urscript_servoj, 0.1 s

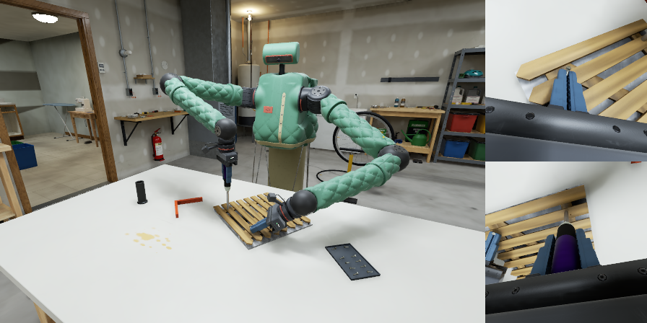R joints 102 21 -113 98 -82 70 -73, 761 35 167, 0 0 -100, -56 -83 0, 29. L joints 53 50 -68 89 -70 41 -57, 859 212 36, 27 -77 -58, -94 -33 0, 2. Torso joints 671. Base. Camera 1536 539 539, -83 -46 -31, -48 88 0
servoj([1.7738, 0.3696, -1.9804, 1.7103, -1.4269, 1.2172, -1.2688]) # right
rq_move(187) # right
servoj([0.9266, 0.8727, -1.1912, 1.5589, -1.2144, 0.7215, -0.9954]) # left
rq_move(250) # left
set_torso([0.671])
set_base([0.000, 0.000, 0.0000])

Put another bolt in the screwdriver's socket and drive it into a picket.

servoj([1.7744, 0.3696, -1.9783, 1.7100, -1.4255, 1.2210, -1.2879]) # right
rq_move(210) # right
servoj([0.9280, 0.8714, -1.1963, 1.5571, -1.2201, 0.7235, -0.9911]) # left
rq_move(246) # left
set_base([0.000, 0.000, 0.0001])
